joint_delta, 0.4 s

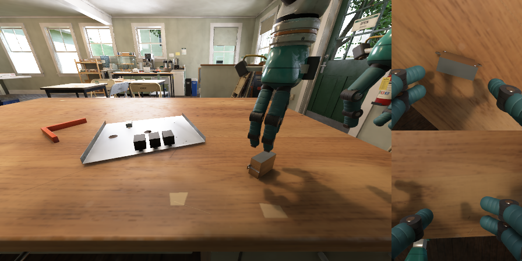R joints 74 88 -46 118 -87 90 -41, 433 -321 123, -1 0 -100, 0 -100 0, 51, tips 0 -34 146, 12 33 146, -12 33 146. L joints 117 14 -81 76 -87 84 45, 440 -144 92, -1 0 -100, 75 -66 -1, 68, tips 0 43 145, 12 -42 146, -12 -42 146. Torso joints 407. Base. Head 0 24. Camera 191 0 210, 91 0 -41, 0 -100 0

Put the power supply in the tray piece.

R500500500500500500500501t500500500i500500500m500500500 L497500505501495505171501t500501500i500499500m500499500 B500500500 E500500
